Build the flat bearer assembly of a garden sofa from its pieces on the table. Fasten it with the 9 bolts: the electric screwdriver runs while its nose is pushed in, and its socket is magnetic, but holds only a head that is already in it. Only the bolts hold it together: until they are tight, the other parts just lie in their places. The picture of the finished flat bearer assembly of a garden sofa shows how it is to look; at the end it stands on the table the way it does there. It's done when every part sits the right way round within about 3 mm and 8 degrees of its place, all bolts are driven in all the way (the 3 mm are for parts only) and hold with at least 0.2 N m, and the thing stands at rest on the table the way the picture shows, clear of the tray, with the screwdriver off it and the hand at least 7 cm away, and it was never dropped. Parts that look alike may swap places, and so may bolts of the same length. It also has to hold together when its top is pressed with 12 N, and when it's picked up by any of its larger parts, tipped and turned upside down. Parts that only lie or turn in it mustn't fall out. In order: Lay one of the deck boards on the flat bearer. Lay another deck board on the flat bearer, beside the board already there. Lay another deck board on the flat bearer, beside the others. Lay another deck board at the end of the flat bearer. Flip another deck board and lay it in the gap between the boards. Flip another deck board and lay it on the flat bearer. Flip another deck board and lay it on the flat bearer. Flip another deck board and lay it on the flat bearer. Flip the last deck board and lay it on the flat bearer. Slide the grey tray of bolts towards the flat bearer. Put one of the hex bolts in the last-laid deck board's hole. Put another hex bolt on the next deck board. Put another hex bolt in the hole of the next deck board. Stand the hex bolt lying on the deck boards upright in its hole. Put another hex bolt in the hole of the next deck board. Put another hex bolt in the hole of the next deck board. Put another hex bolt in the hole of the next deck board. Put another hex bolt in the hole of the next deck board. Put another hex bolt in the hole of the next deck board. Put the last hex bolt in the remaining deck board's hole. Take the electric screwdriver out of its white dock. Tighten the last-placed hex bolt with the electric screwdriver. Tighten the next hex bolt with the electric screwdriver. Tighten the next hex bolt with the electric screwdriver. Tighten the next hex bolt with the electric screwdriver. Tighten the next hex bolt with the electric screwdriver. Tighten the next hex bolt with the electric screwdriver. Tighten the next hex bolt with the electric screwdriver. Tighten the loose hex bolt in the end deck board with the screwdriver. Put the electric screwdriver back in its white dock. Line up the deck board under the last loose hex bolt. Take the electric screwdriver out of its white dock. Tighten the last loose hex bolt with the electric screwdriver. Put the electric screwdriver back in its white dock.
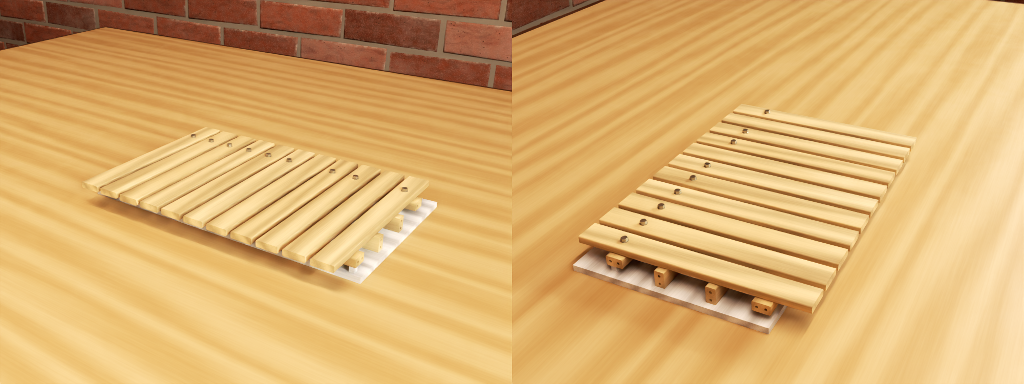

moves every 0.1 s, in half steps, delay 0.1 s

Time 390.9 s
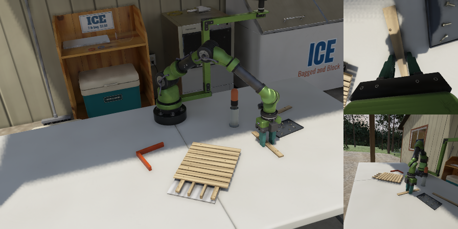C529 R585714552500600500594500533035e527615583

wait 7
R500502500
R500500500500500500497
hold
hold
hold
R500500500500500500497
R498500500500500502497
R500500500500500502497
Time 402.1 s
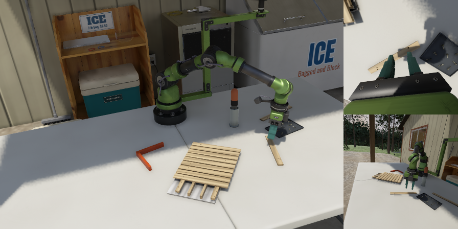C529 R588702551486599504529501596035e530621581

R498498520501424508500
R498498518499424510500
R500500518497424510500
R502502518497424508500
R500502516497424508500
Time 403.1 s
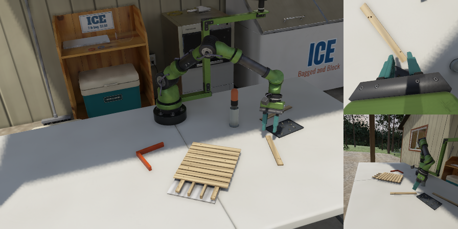C529 R589703561488595472408500540035e528612588

R505502513494446501500
R503502510496462502500
R502502504498476500500
hold
R500500500500498500500
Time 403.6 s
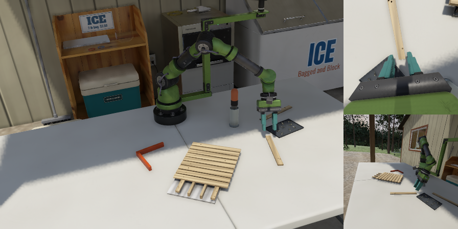C529 R590704563500594466400500501035e524608589

hold
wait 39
R500502500
R498510498
R498520496
R499528494
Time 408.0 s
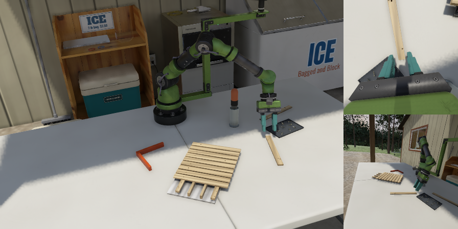C529 R589706563499594466400500502035e525609589

R499532494
R498528496
R500522498
R500516498
R500510498
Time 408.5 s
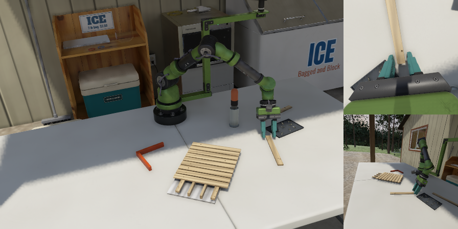C529 R589713562499594466400500502035e527612587

R500506500
R500504500
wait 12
R500502500
R500500500500500500497
hold
hold
R500500500500500500497
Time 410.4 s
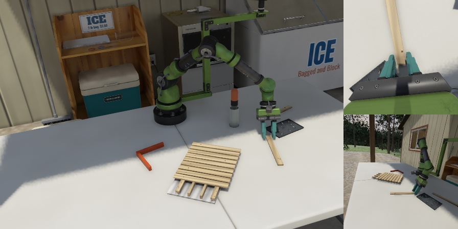C529 R589713561500594466400500502032e527612587

hold
R500500500500500500497
hold
R500500500500500500497
hold
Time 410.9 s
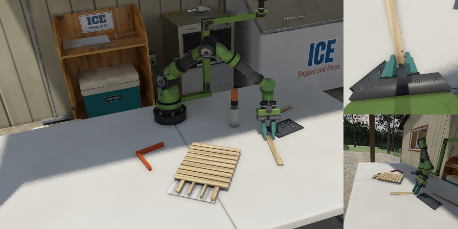C529 R589713561500594466400500501023e527612587

R500500500500500500497
hold
R500500500500500500497
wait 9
R500494500
R500488502502500500500
R502474498508504501500
R503454492516508500500
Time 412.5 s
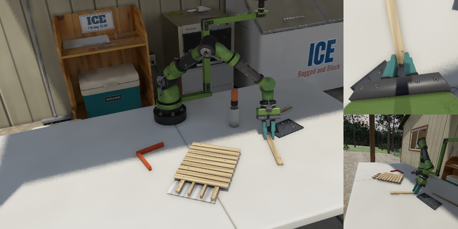C529 R589711562499594467400500502022e526611587

R503436486528512497500
R506424482541518494500
R508416479551522493500
R511412475557524490500
R511412475560526486500
